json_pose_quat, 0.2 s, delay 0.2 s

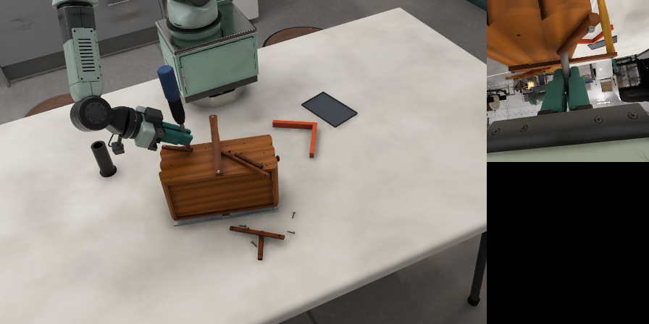R 409 -200 200, 6 81 -58, -100 8 2, 11. Camera 1240 -337 920, -67 22 -70, 39 92 -8
{"arm": {"position": [0.409, -0.200, 0.200], "rotation": [0.332, -0.598, 0.657, 0.317], "gripper": 0.011}}

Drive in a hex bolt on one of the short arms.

{"arm": {"position": [0.410, -0.198, 0.200], "rotation": [0.300, -0.645, 0.609, 0.351], "gripper": 0.000}}
